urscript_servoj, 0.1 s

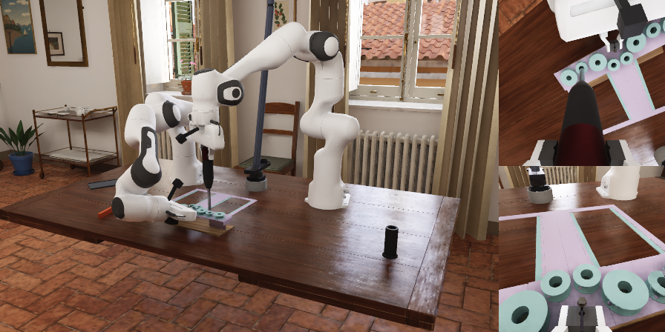R joints 12 71 18 58 30 110 41, 544 -1 83, -91 31 -28, 32 95 0, 2. L joints 16 2 15 122 -1 56 -1, 532 85 294, 0 0 -100, -54 -84 -1, 37. Camera 1797 916 669, -85 -45 -27, -46 89 -1
servoj([0.2022, 1.2328, 0.3175, 1.0056, 0.5220, 1.9273, 0.7200]) # right
rq_move(249) # right
servoj([0.2708, 0.0363, 0.2594, 2.1276, -0.0138, 0.9765, -0.0242]) # left
rq_move(136) # left

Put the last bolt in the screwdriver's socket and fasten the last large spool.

servoj([0.1984, 1.2239, 0.3194, 1.0007, 0.5232, 1.9388, 0.7268]) # right
rq_move(255) # right
servoj([0.2715, 0.0348, 0.2601, 2.1112, -0.0134, 0.9940, -0.0278]) # left
rq_move(168) # left
